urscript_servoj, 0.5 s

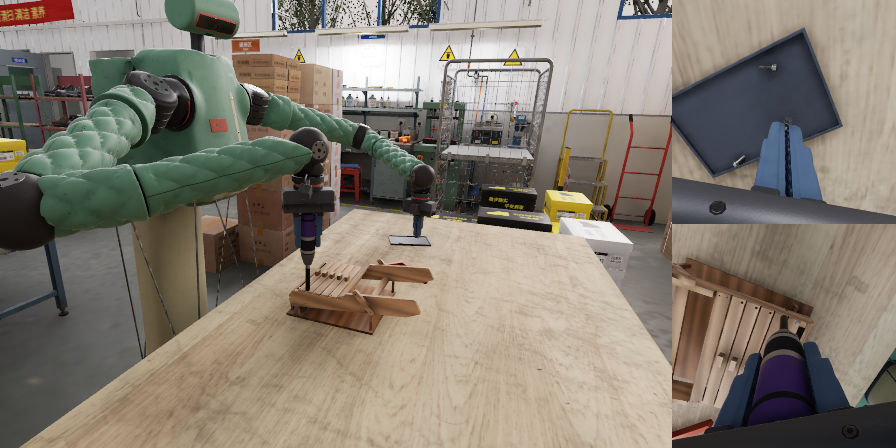R joints 50 64 -54 129 -104 100 114, 589 -313 949, 0 0 -100, -83 -56 0, 34. L joints 67 56 -84 104 74 -80 -59, 736 318 803, 0 0 -100, 95 -31 0, 2. Torso joints 688. Camera 946 -1071 1248, -34 89 -29, 93 37 3
servoj([0.8789, 1.1084, -0.9378, 2.2436, -1.8098, 1.7421, 1.9902]) # right
rq_move(177) # right
servoj([1.1677, 0.9692, -1.4671, 1.8198, 1.2859, -1.3974, -1.0244]) # left
rq_move(251) # left
set_torso([0.688])

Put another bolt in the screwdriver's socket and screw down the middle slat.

servoj([0.8755, 1.1083, -0.9405, 2.2431, -1.8147, 1.7386, 1.9894]) # right
rq_move(200) # right
rq_move(255) # left
